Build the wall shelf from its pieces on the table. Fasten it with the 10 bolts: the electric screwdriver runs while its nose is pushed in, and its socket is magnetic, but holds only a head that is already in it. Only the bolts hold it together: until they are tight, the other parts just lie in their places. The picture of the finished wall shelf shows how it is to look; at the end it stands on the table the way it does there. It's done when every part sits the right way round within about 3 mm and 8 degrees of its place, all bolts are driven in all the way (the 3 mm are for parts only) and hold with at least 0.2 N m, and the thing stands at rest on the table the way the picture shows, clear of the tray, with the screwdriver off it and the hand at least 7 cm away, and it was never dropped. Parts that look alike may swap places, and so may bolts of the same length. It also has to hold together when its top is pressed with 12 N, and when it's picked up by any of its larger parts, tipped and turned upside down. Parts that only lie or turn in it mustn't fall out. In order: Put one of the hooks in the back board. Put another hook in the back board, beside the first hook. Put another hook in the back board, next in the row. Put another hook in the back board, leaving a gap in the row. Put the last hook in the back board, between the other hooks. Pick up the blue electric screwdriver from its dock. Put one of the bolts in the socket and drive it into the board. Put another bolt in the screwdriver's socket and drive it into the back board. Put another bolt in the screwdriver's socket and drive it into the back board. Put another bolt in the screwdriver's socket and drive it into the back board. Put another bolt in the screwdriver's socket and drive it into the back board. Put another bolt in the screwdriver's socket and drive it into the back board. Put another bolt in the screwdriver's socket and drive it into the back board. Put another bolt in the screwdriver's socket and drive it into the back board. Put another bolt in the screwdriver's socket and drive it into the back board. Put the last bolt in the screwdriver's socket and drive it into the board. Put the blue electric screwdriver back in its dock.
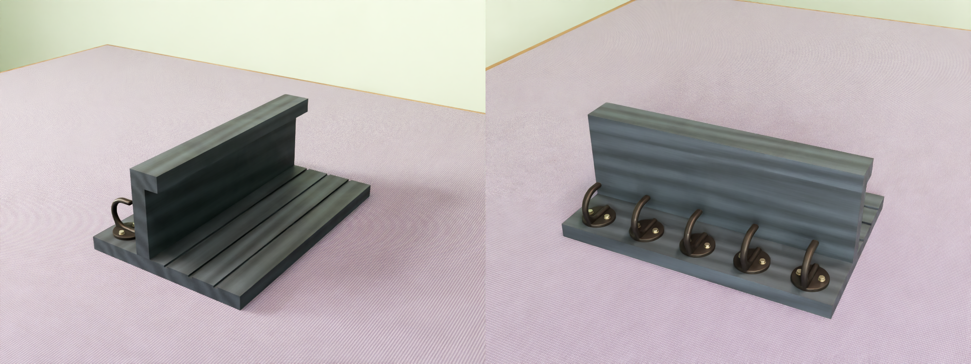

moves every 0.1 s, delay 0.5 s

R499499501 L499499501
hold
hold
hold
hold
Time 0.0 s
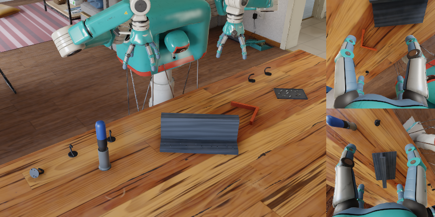C533 R479648554500600500581500559126t500427623i572500623m500572623r428500623e415629553 L568657596499600500420499440126t500573623i573500623m500427623r427500623e612622650

hold
hold
hold
hold
hold
R500498501
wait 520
R499499500e498496501 L500499501
hold
Re495491502 Le502494501
Re494489502
R500499501e494487502
Re495488502
Re495487503
Re495486503 Le501492500
Re495486502 Le502490500
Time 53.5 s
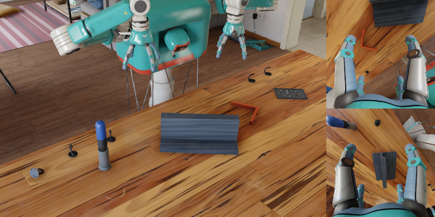C533 R479649554500600500581500559126t500427623i572500623m500572623r428500623e414627553 L568657596499600501420499440126t500573623i573500623m500427623r427500623e613620650

Re495486502 Le502489500
Re496487502
R500498501e497488501 Le501492500
Re497489501 L500498500
hold
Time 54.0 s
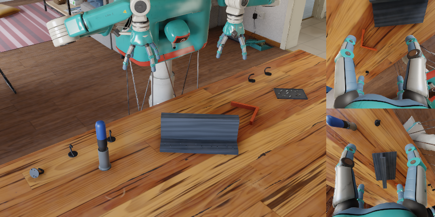C533 R479649554500600500581500559126t500427623i572500623m500572623r428500623e411620555 L568658596499600501420499440126t500573623i573500623m500427623r427500623e614615650

R499498501e498493501 L499498501
R499497501
hold
hold
hold
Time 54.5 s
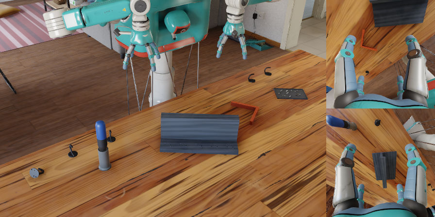C533 R479649554500600500581500559126t500427623i572500623m500572623r428500623e409612555 L568657596499600500420499440126t500573623i573500623m500427623r427500623e615610651

hold
hold
hold
hold
hold
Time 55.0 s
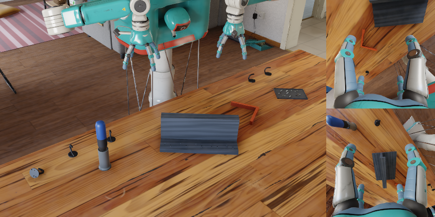C533 R479649554500600500581500559126t500427623i572500623m500572623r428500623e408611556 L568657596499600500420499440126t500573623i573500623m500427623r427500623e615609651

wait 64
Rt500501500i499500500m500499500r501500500 Lt500499500i499500500m500501500r501500500
R495502499499504500500t500509500i491500500m500491500r509500500 L504500504t500491500i491500500m500509500r509500500
R487507497499511499500t500512500i488500500m500488500r512500500 L510504510500500499500t500488500i488500500m500512500r512500500
R478513496498520498500t500511500i489500500m500489500r511500500 L518508517500500498500t500489500i489500500m500511500r511500500
R470520494497528497500t500508499i490500499m500490499r510500499 L525511524499500497500t500492500i489500500m500511500r511500500
R465526492497532497500t500506500i489500500m500489500r511500500 L531514528499500497500t500494500i489500500m500511500r511500500
R462529492497535496500t500505500i489500500m500489500r511500500 L535517529500499497500t500495500i489500500m500511500r511500500
R461531491497536495500t500505500i488500500m500488500r512500500 L536518529500499497500t500495500i489500500m500511500r511500500
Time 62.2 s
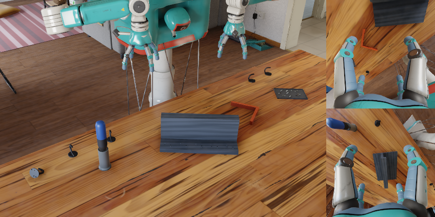C533 R478650553500600500583500555120t500433624i567500624m500567624r433500624e407610556 L569658597499600500420499440121t500567624i567500624m500433624r433500624e615609651

R461533491498536495500t500507500i489500500m500489500r511500500 L536517530500500497500t500494500i489500500m500511500r511500500
R462532492498536494500t500508500i489500500m500489500r511500500 L537517530500500497500t500492500i489500500m500511500r511500500
R461530491498536493500t500509500i488500500m500488500r512500500 L538518531500500496500t500491500i488500500m500512500r512500500
R461529491499535493500t500508500i488500500m500488500r512500500 L537518532500500496500t500491500i488500500m500512500r512500500
R461528490499535493500t500509500i487500500m500487500r513500500 L535517532499500497500t500491500i487500500m500513500r513500500
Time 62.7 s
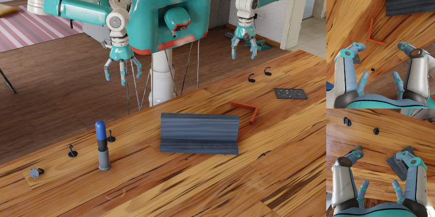C533 R460664549504600493600496500091t500445623i550500623m500550623r450500623e391599572 L585666610504600499420503440091t500555624i550500623m500450623r450500623e626612665

R461529489499536492500t500512500i487500500m500487500r513500500 L531517534499500497500t500488500i487500500m500513500r513500500
R461529489500536491500t500512500i488500500m500488500r512500500 L527517537500500496500t500488500i488500500m500512500r512500500
R460530490500535491500t500512500i494500500m500494500r506500500 L523517538500499496500t500487499i493500499m500507499r507500499
R459530491500535491500t500513499i496500499m500496499r504500499 L519518539500499497500t500487499i495500499m500505499r505500499
R460530492501535490500t500505498i491500497m500491497r509500497 L517518540499500497500t500495498i491500497m500509497r509500497
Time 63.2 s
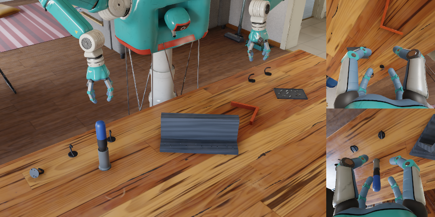C533 R439682543509599487577484438062t500457623i533500624m500533624r467500624e388585585 L606677627510599499421508440063t500543624i534500624m500466624r466500624e635616688

R462530493501535490500t500514494i476500488m500476488r524500488 L515518541499500497500t500486494i476500488m500524488r524500488
R469529493501529491500t500522487i466500476m500466476r534500476 L513517544500500497500t500477486i465500475m500535475r535500475
R479528494501519494500t500523487i470500476m500470476r530500476 L511517546500500497500t500476485i469500474m500531474r531500474
R489524495500510497500t500511494i483500487m500481486r517500487 L511517546500499497500t500488493i482500486m500520485r518500486
R496521497500504499500t500489508i515500508m500513507r485500508 L512516545500499496500t500512509i515500508m500487507r485500508
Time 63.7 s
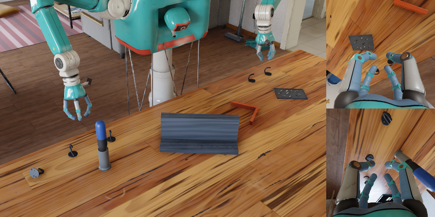C533 R417699537514597479517476404031t500476623i521500623m500521623r479500623e388587584 L620688648517599498422512439031t500524623i521500623m500479623r479500623e637616711

R500513498 L512516544499500496500
R500504499t500490506i514500506r486500506 L511516544499500497500t500510506i514500506r486500506
L511517545500500497500
L512518544500500497500m500497501
L511520536499499497500
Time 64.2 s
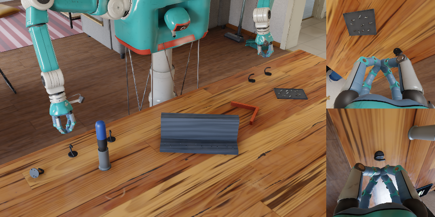C533 R405715534517595474476479405002t500491616i505500616m500507617r495500616e385599579 L627698672522597498423516438001t500508615i505500616m500493617r495500616e633612733

Rm500501500 L510521525
L507521513
L504519505
L502513501
hold
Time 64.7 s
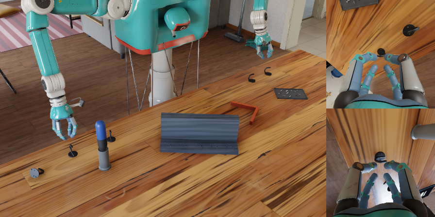C533 R405718533517595474476479405025t500480623i519500623m500519623r481500623e385603578 L634708696529596497424520438025t500520623i519500623m500481623r481500623e625605747

L500499500
hold
hold
hold
hold
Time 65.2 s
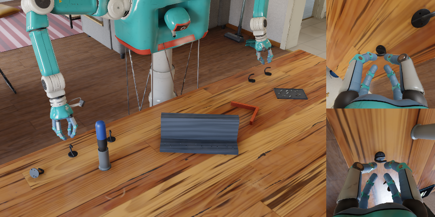C533 R405718533517595474476479405026t500480623i520500623m500520623r480500623e385603578 L637719701529596496425521438025t500520623i520500623m500481623r480500623e626610747

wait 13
R500500500
R502506499
R504512498500500499500
R504513497
R503512498
R503509498
R502506498
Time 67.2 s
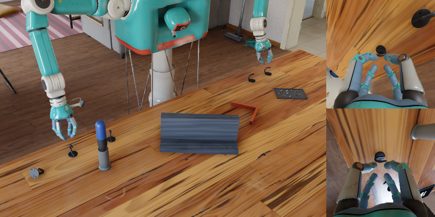C533 R405718533517595474476479405026t500480623i520500623m500520623r480500623e385603578 L637718701529596496425521438025t500520623i520500623m500481623r480500623e626610747

R501504498
R501503499
R500501499
R500500499
hold
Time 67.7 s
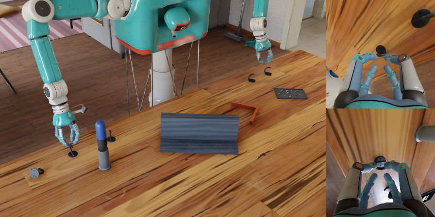C533 R407725532518595474476479405026t500480623i520500623m500520623r480500623e385610576 L637718701529596496425521438025t500520623i520500623m500481623r480500623e626610747

hold
hold
hold
hold
hold
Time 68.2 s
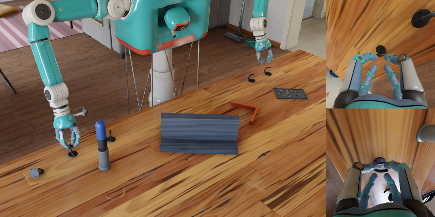C533 R408727531518595474476479405026t500480623i520500623m500520623r480500623e385612575 L637718701529596496425521438025t500520623i520500623m500481623r480500623e626610747

hold
hold
R500499500
R499500499
hold
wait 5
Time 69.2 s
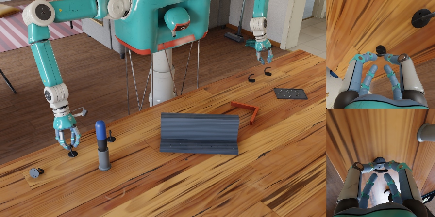C533 R408728531518595474476479405026t500480623i520500623m500520623r480500623e385613575 L637718701529596496425521438025t500520623i520500623m500481623r480500623e626610747

hold
Rt500503500i497500500m500497500r503500500
Rt500505500i495500500m500495500r505500500
Rt500505500
Rt500505500i495500500m500495500r505500500
Rt500505500i495500500m500495500r505500500
Rt500505500i495500500m500495500r505500500
R500498500t500502500i494500500m500494500r505500500
Rt500503499i496500498m500496498r504500498
Rt500505496i493500495m500493495r507500495
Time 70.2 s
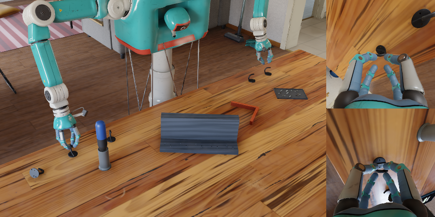C533 R408728531518595474476479405018t500484623i516500623m500516623r484500623e385613575 L637718701529596496425521438025t500520623i520500623m500481623r480500623e626610747

Ri493500495
Rt500505497
Rt500504498i494500497m500494497r506500497
Rr506500498
hold
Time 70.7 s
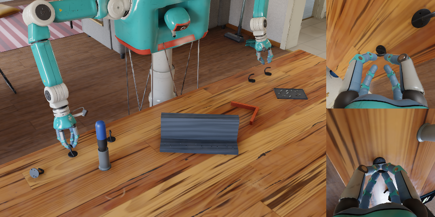C533 R408728531518595474476479405011t500488624i513500624m500512624r487500624e385613575 L637718701529596496425521438025t500520623i520500623m500481623r480500623e626610747

hold
hold
hold
hold
hold
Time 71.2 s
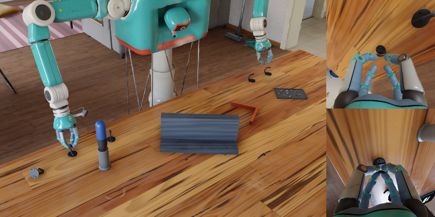C533 R408728531518595474476479405010t500488623i512500623m500512622r488500622e385613575 L637718701529596496425521438025t500520623i520500623m500481623r480500623e626610747

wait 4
Rm500494498
hold
hold
Rm500494497
hold
hold
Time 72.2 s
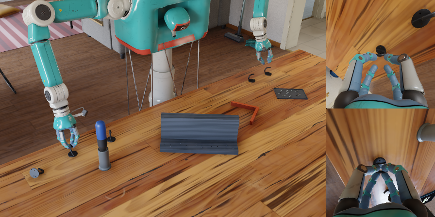C533 R408728531518595474476479405010t500488623i512500623m500512623r488500623e385613575 L637718701529595496425521438025t500520623i520500623m500481623r480500623e626610747

Rr506499497
hold
hold
Rr506499497
Ri494499497r506499497
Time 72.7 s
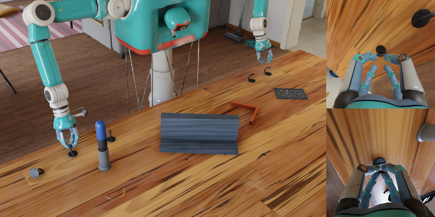C533 R408728531518595474476479405010t500488623i512500623m500512623r488500623e385613575 L637718701529596496425521438025t500520623i520500623m500481623r480500623e626610747

Ri494499497r506499497
Ri494499497r506499497
Ri494499497r506499497
Ri494499497r506499497
Ri494499497r506499497
Ri494499497r506499497
Ri494499497r506499497
Ri494499497r506499497
Ri494499497r506499497
Ri494499498r506499497
Ri494499498r506499497
Ri494499497r506499497
Ri494499497r506499497
Ri494499497r506499497
Ri494499497r506499497
Ri494499497r506499497
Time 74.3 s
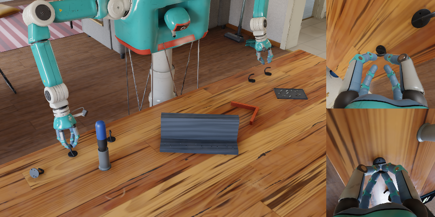C533 R408728531518595474476479405010t500488623i512500623m500512623r488500623e385613575 L637718701529596496425521438025t500520623i520500623m500481623r480500623e626610747

Ri494499497r506499497
Ri494499497r506499497
Ri494499497r506499497
Ri494499497r506499497
Ri494499497r506499497
Ri494499497r506499497
Ri494499497r506499497
Ri494499497r506499497
Ri494499497r506499497
Ri494499497r506499497
Ri494499497r506499497
Ri494499497r506499497
Ri494499497r506499497
Ri494499497r506499497
Ri494499497r506499497
Ri494499497r506499497
Ri494499497r506499497
Ri494498497r506498497
Ri494498497r506498497
Ri494498497r506498497
Ri494498497r506498497
Ri494498497r506498497
Ri494498497r506498497
Ri494498497r506498497
Ri494498497r506498497
Ri494498497r506498497
Ri494498497r506498497
Ri494498497r506498497
Ri494498497r506498497
Ri494498497r506498497
Ri494498497r506498497
Ri494498497r506498497
Ri494498497r506498497
Ri494498497r506498497
Ri494498497r506498497
Ri494498497r506498497
Rt500504499i494498497r506498497
Ri494498497r506498497
Rt500504498i494498497r506498497
Ri494498497r506498497
Ri494498497r506498497
Ri494498497r506498497
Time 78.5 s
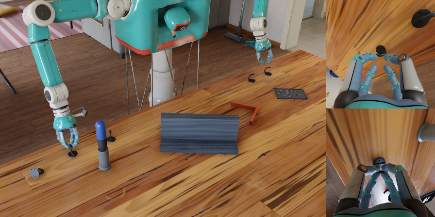C533 R408728531518595474476479405010t500488623i512500623m500512623r488500623e385613575 L637718701529596496425521438025t500520623i520500623m500481623r480500623e626610747

R500496501i494498497r506498497
R500488501i494498497r506498497
R500479501i494498497r506498497
R502474503500498501500i494498497r506498497
R508475505500494502500i494498497r506498497
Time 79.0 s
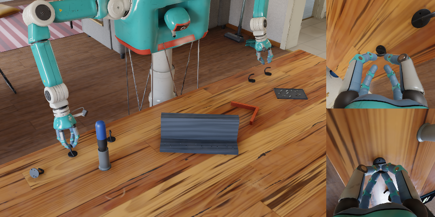C533 R408728531518595474476479405010t500488623i512500623m500512623r488500623e385613575 L637718701529596496425521438025t500520623i520500623m500481623r480500623e626610747

R520479508501485504500i494498497r506498497
R531483511502476507500i494498497r506498497
R539485515503470508500i494498497r506498497
R543486518503466508500i494498497r506498497
R544487520503465507500i494498497r506498497
